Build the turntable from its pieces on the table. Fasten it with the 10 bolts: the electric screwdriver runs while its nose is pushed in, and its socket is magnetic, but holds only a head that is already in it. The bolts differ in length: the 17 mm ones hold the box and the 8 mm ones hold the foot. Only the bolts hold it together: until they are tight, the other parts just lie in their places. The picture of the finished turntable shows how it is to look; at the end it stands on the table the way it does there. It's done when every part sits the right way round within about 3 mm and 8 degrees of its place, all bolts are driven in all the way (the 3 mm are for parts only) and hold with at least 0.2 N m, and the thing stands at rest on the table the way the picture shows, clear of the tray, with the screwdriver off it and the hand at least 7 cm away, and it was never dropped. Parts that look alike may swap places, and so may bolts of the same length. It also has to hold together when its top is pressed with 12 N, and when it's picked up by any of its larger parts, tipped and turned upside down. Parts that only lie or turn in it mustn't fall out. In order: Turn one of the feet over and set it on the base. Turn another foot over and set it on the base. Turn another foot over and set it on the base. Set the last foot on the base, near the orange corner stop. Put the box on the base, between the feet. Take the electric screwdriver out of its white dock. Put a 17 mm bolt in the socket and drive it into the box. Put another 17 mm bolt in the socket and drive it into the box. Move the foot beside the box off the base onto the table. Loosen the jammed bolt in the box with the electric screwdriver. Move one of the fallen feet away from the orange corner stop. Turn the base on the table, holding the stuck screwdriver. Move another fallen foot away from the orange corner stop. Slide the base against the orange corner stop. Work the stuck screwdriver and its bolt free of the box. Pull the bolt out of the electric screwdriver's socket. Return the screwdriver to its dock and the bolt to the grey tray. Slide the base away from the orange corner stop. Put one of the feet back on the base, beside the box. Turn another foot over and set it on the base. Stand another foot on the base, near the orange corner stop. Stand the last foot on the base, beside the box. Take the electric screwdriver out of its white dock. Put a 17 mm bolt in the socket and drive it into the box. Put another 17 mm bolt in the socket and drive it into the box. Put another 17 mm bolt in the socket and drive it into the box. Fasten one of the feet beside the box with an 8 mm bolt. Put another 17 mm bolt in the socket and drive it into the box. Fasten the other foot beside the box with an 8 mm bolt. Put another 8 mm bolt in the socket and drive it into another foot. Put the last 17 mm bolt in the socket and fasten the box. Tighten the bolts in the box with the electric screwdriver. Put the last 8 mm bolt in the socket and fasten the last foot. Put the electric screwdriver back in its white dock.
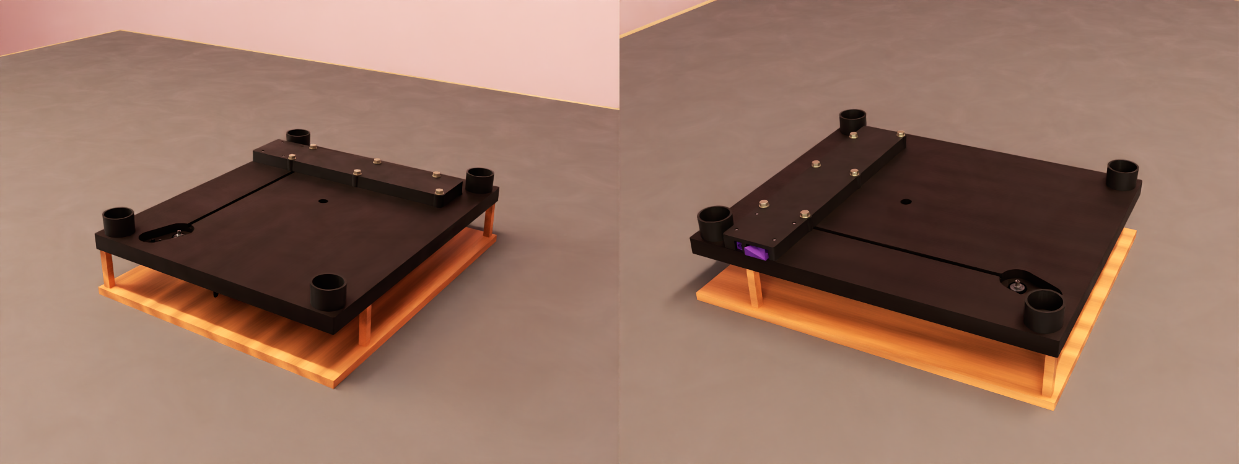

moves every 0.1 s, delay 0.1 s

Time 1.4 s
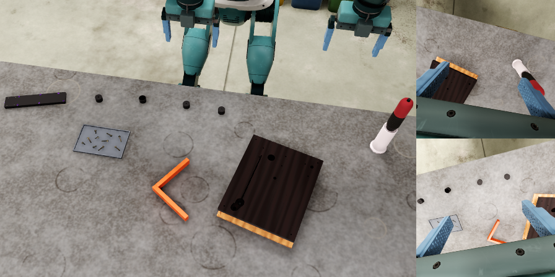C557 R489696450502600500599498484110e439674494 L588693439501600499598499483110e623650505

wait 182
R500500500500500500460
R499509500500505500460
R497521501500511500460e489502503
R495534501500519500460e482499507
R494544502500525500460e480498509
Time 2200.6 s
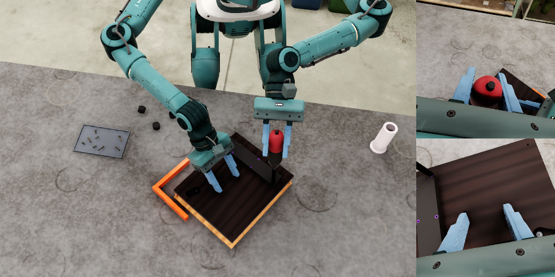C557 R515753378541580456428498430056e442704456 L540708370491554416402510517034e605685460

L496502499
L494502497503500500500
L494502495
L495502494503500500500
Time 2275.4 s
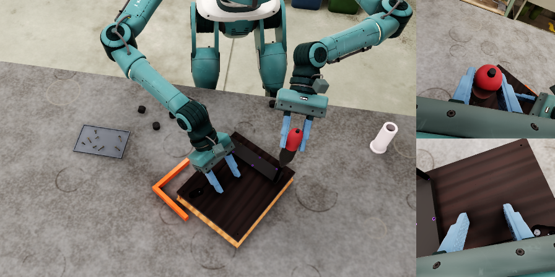C557 R516753378542578454428498430056e442704456 L550708374480554418402491518033e620689464

hold
hold
L500502498501500498500
L497502497501500497500
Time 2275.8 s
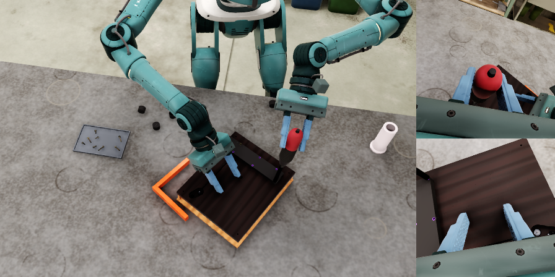C557 R516753378542578454428498430056e442704456 L551708374480554419402491518034e620689464

L497502497501500497500
L496502497501500496500
hold
L500503498501500499517
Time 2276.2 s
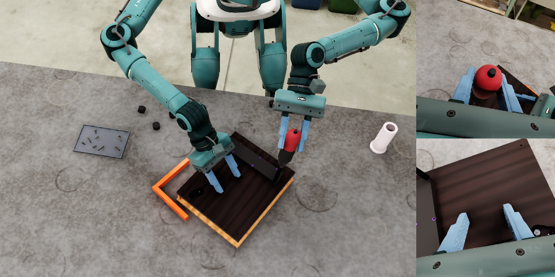C557 R516753378542578454428498430056e442704456 L549708374481554418402494518034e618688463

hold
L500503498501500499500
hold
hold
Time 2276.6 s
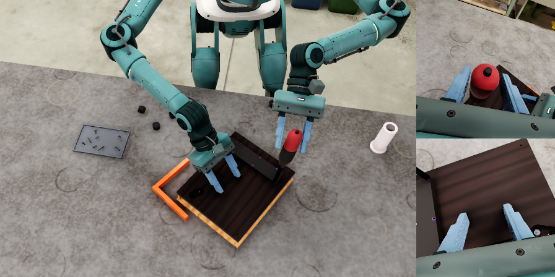C557 R516753378542578454428498430056e442704456 L549708374481555418402494518051e618688463

hold
hold
L500502494
L499503490
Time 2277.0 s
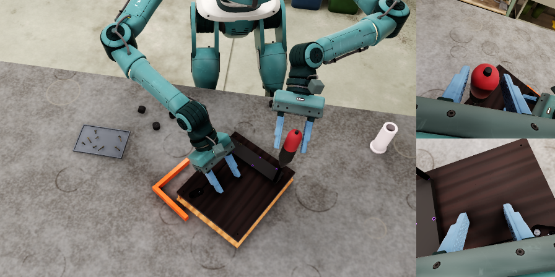C557 R516753378542578454428498430056e442704456 L549708374482555418402494518051e618688463

L498503488
L498502489
L499502493
L500502496
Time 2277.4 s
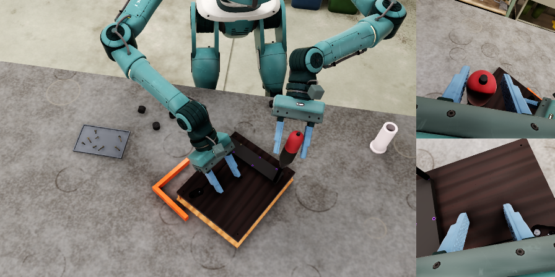C557 R516753378542578454428498430056e442704456 L549708370482555419402494518051e615688462

hold
hold
L500502498500500500460
hold
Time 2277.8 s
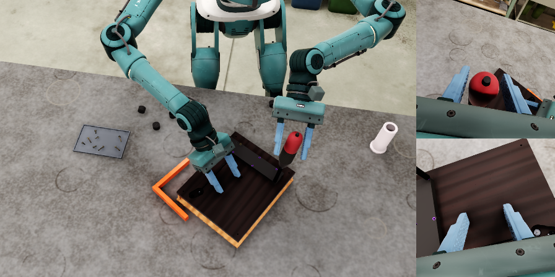C557 R516753378542578454428498430056e442704456 L549708369481555418402494519051e615688462

hold
hold
hold
L501502498
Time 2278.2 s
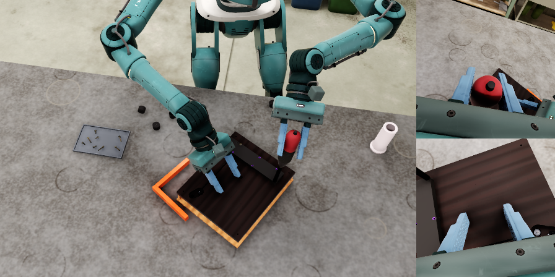C557 R516753378542578454428498430056e442704456 L548708369481554418402493519034e615689462

hold
L501502499
hold
hold
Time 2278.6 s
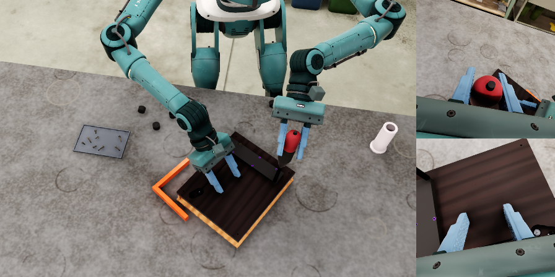C557 R516753378542578454428498430056e442704456 L548708369481554418402493519034e615689462

hold
hold
hold
hold
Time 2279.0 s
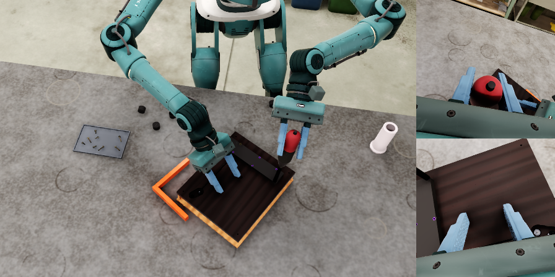C557 R516753378542578454428498430056e442704456 L549708369481554418402493518034e615689462

hold
L501503498
L500502499
hold
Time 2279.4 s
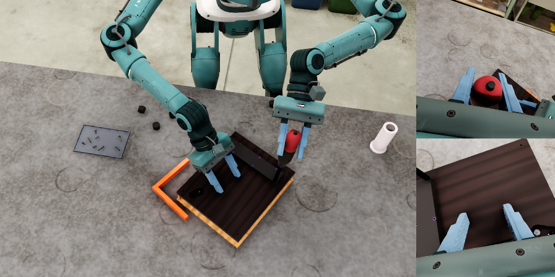C557 R516753378542578454428498430056e442704456 L549708369480554418402493519033e616689463

hold
hold
hold
hold
